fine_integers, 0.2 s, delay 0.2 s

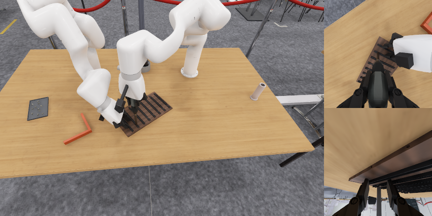R 491 -109 795, 11 55 -83, -98 18 0, 39. L 500 -57 960, 0 -1 -100, -47 -89 1, 30. Camera 1005 -18 1514, -63 11 -77, 11 99 6
49145,-10865,79487,-16835,20217,5145,3950,50047,-5691,96007,30427,-7512,21,2956

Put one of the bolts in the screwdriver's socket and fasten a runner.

49001,-10901,79052,-16868,20321,5180,3682,50049,-5696,96094,30432,-7504,24,0
